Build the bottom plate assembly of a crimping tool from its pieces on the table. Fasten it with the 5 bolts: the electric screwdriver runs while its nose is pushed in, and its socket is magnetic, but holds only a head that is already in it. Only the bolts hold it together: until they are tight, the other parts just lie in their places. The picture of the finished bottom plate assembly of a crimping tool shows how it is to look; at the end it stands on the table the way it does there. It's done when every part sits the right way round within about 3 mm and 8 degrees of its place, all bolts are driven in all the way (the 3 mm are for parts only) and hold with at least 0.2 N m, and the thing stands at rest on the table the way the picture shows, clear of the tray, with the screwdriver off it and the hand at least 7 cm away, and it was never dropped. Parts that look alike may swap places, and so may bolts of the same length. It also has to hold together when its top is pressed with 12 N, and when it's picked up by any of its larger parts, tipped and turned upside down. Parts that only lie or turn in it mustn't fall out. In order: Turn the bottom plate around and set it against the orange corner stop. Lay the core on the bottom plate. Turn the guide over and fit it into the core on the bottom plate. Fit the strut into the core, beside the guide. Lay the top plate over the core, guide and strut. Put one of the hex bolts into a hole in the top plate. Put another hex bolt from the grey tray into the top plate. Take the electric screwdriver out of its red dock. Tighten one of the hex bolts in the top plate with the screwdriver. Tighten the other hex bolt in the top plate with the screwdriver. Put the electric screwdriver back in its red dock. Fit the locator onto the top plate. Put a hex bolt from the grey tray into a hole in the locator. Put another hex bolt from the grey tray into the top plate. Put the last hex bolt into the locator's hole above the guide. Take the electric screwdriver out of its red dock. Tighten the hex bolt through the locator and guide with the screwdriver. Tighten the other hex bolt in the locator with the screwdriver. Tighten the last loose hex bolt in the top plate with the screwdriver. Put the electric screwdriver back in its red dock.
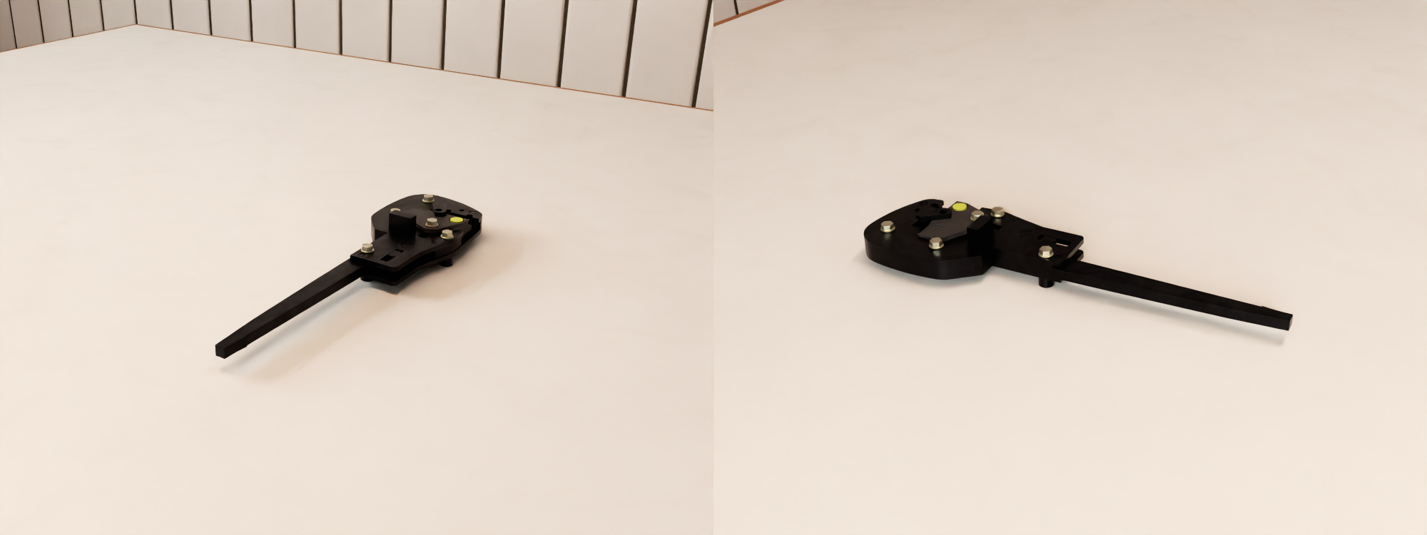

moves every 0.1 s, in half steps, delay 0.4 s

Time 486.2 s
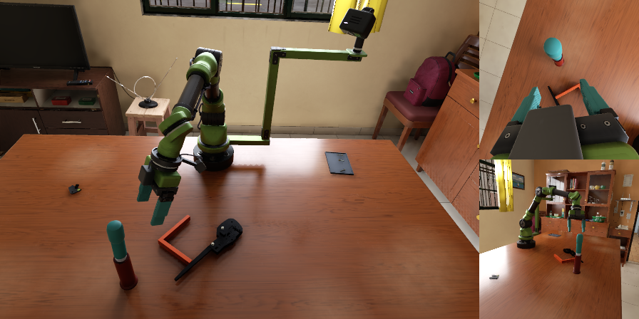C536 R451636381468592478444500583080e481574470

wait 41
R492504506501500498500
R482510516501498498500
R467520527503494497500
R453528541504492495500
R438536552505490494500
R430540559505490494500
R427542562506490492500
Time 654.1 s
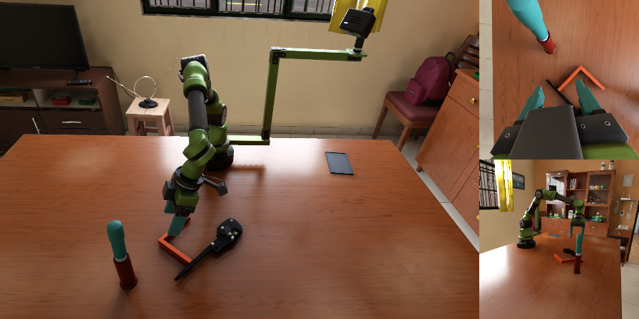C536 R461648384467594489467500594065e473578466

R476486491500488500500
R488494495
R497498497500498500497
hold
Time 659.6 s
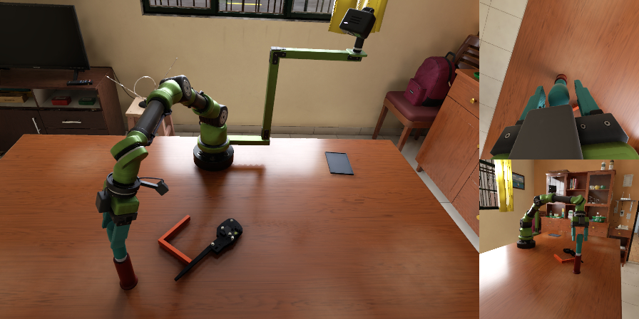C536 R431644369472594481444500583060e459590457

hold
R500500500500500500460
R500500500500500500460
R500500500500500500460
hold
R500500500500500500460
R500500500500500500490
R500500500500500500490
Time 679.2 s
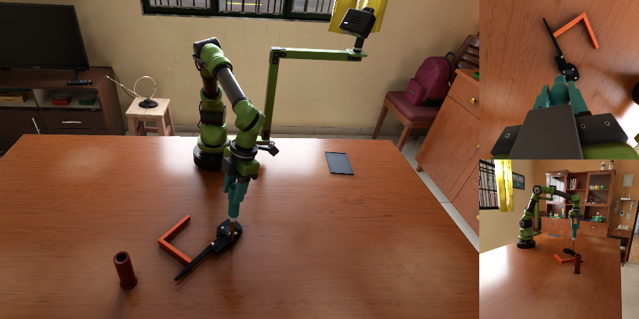C536 R502641402486599491444499583037e480570478

R503506500
R504502498498498499500
R506500499498496499500
R504500498500492497500
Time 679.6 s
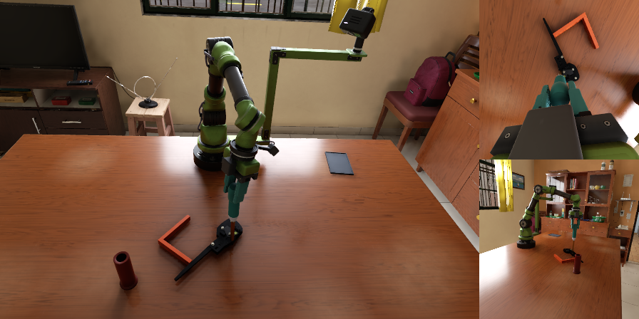C536 R502641402486599491444500583037e489569481

R504502498500490497500
R503502500500500497500
R504500501498512499500
R503500500498506496500
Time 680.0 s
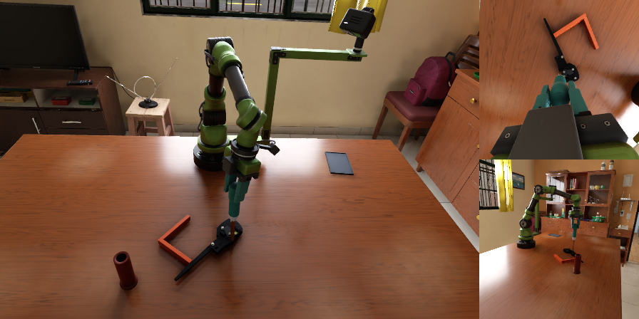C536 R503640402486599491442499582037e489569481

R504500498498490496500
R503500500498494496500
R503500500500510497500
R503498500500506497500
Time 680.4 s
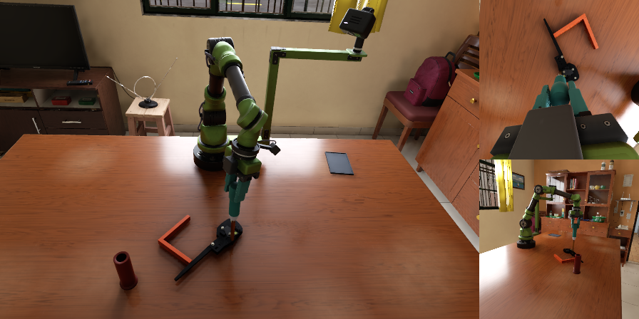C536 R503640402485598491444499583037e489569481

R503498500498490496500
R503498500498494496500
R504496498500510497500
R504496498500506497500
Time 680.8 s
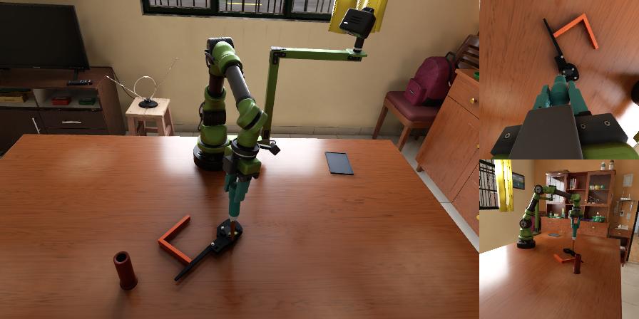C536 R503640402485599492444499583037e489569481

R503494500498490496500
R502494501498494496500
R501492498498510496500
R501492498500506497500
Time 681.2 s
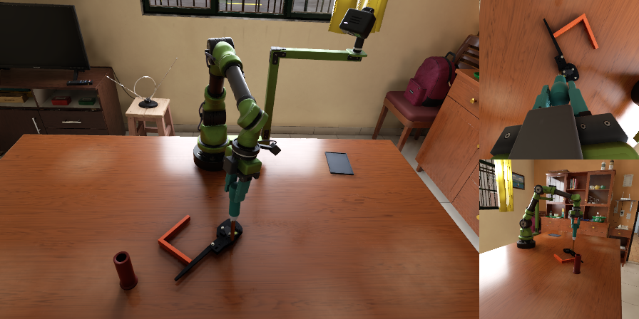C536 R503640402485598492444498583037e489569481

R501494498500490497500
R501494498500494497500
R498494499498510499500
R500496500500514500500
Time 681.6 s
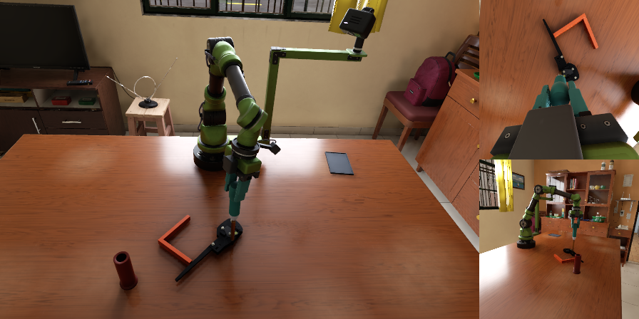C536 R503639402485599492444499583037e489569481

hold
hold
hold
hold
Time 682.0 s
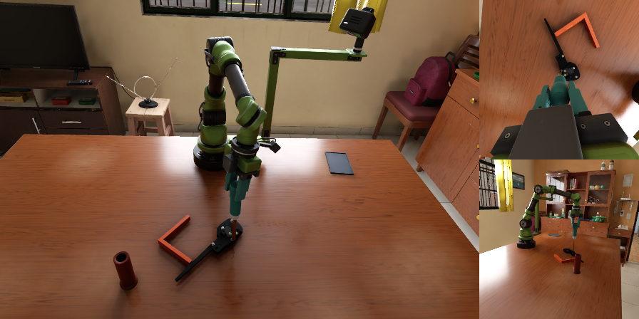C536 R503638402487599491446500584037e489569481

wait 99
R500486500
R499472502
R488468505
R477474509
R473484511
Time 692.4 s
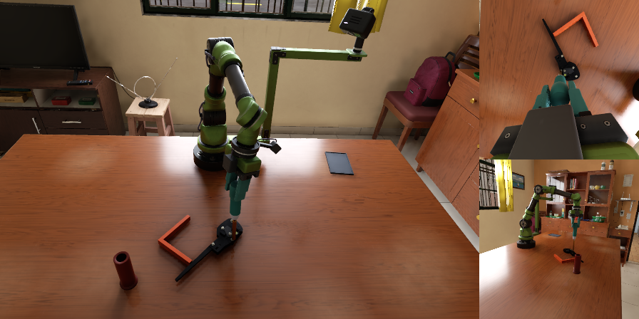C536 R503637402487599492446500584037e489569481

R480494509
R488498505
hold
hold
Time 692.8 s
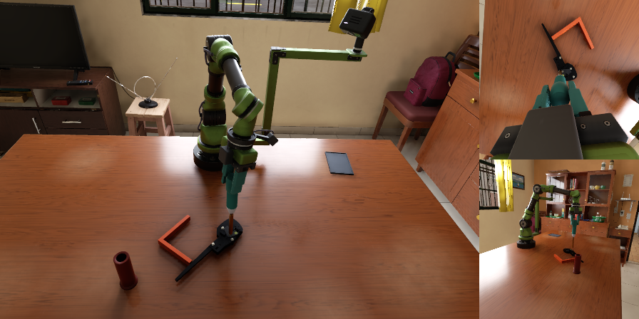C536 R499632404487599491446500584037e488567484

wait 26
R506502502
R514508509499500502500
R516512508
R510514506
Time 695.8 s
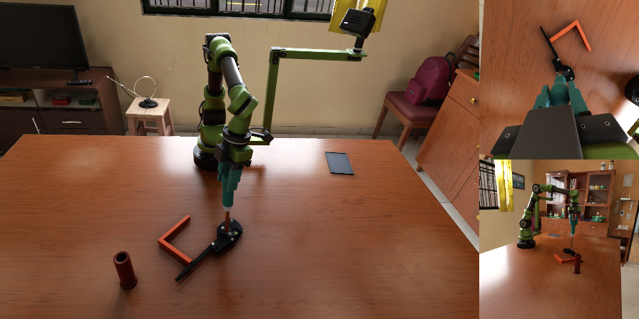C536 R498632404487599492446500584037e487567485

R506512502
hold
hold
R502498501
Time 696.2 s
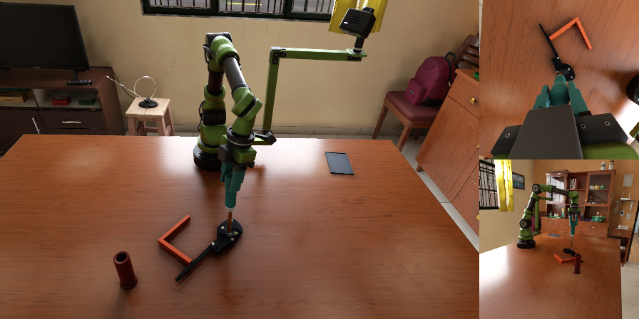C536 R500635406486599491446500584037e488567485

hold
hold
hold
hold
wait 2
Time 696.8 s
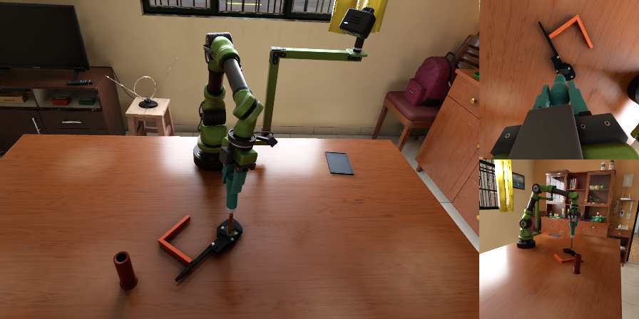C536 R501636406486599491446500584037e488567485

hold
R500504500
R500510500
R500512500
R500512500
R500512500
hold
R502508501
R501508498
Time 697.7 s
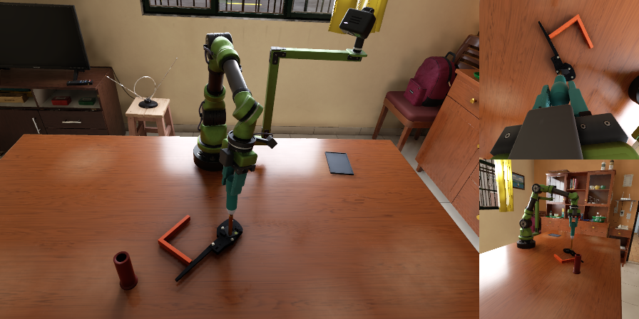C536 R500637406486599491446500584037e488567485

R500510500
R500510500
hold
R500510500
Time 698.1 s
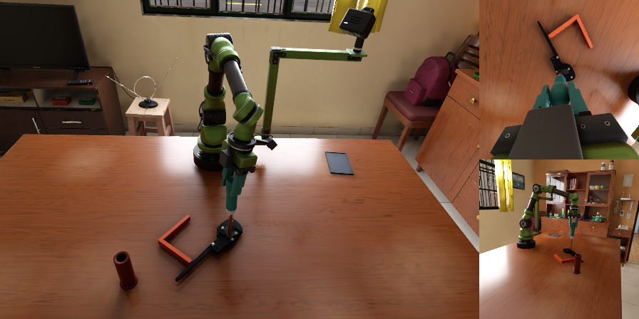C536 R500638406486599492446499584037e488567485

hold
R499510502
hold
R499510502
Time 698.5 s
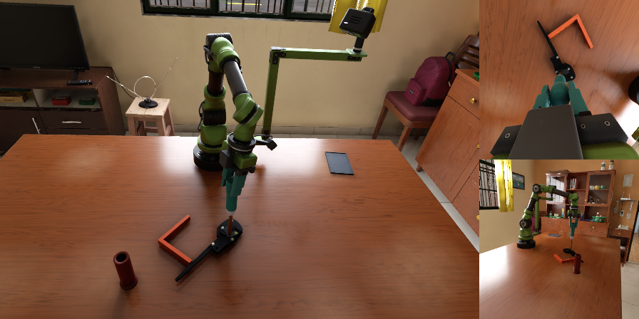C536 R500638406486599491446499584037e488567485

hold
R500512500
hold
hold
